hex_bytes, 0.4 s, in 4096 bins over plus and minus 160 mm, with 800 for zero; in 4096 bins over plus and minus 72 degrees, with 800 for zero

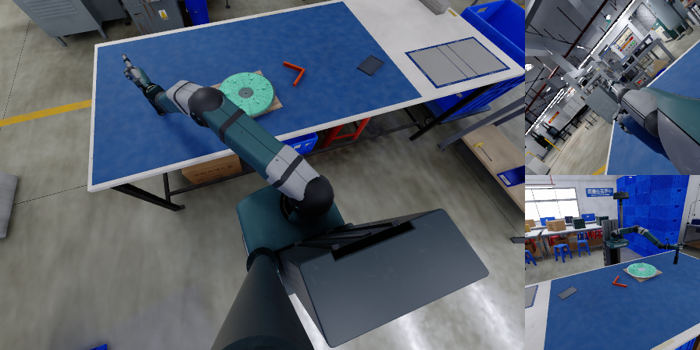R -579 518 630, -100 -1 3, 3 0 100, 0, tips 64 96 80, 22 50 80, 5 50 81. Base. Camera 725, 0 93 36, 100 0 0

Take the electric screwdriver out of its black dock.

B447FB817800800800FFF8008008007FF8027EF7FF7F47F1800800800
